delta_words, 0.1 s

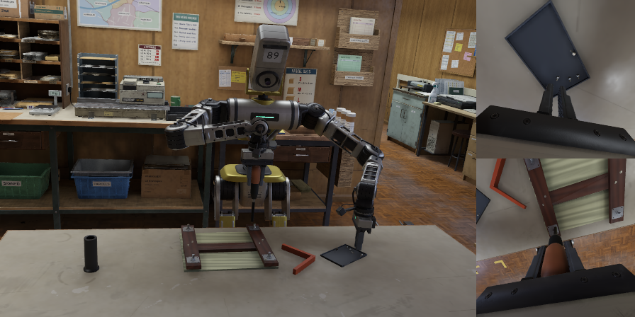R 96 532 1550, 0 100 1, -99 1 -14, 34. L 479 717 1460, 0 100 0, 9 0 100, 11. Base. Camera 1515, 2 28 96, 100 -6 0

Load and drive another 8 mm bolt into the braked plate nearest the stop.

R left 1 down 12 near 1 close 9 L left 4 down 10 away 1 cw 2 B500500500
